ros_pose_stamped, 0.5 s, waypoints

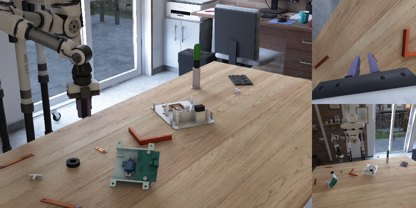R 596 -250 123, -1 0 -100, 49 87 0, 24. Base. Camera 1746 -1298 779, -57 73 -37, 79 61 0
pose: {position: {x: 0.5964, y: -0.2499, z: 0.1232}, orientation: {x: -0.254, y: -0.967, z: 0.000, w: 0.004}}
gripper: {position: 0.0243}
base: {forward: 0.0000, left: 0.0000, turn_left: 0.000}

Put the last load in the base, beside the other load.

pose: {position: {x: 0.5963, y: -0.2497, z: 0.1234}, orientation: {x: -0.254, y: -0.967, z: 0.001, w: 0.003}}
base: {forward: -0.0029, left: -0.0082, turn_left: 0.000}
